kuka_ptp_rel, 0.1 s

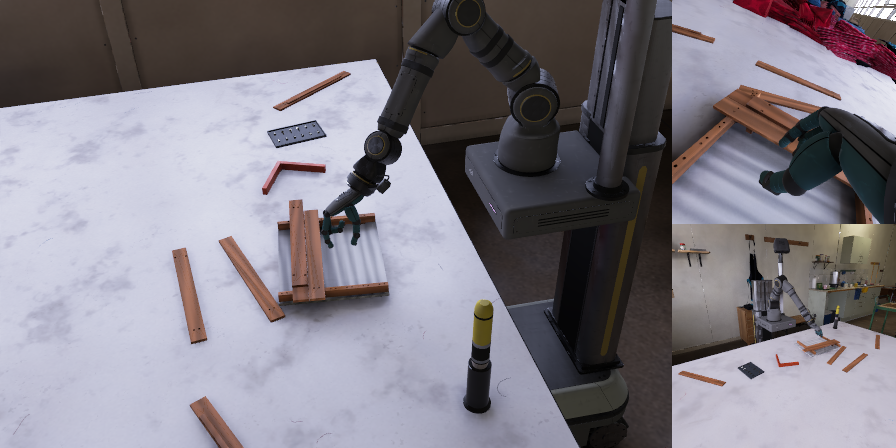R joints 16 34 32 116 53 -9 -35, 521 149 834, 1 37 -93, 99 -12 -4, 22, tips 13 16 104, 13 65 105, 5 36 61. Torso joints 512. Base. Camera 678 1388 1802, -9 -80 -59, -98 16 -6

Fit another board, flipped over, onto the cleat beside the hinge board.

PTP_REL {A1 3.17, A2 0.67, A3 0.46, A4 -1.08, A5 -1.76, A6 1.92, A7 -0.56}
GRIP(32.4)
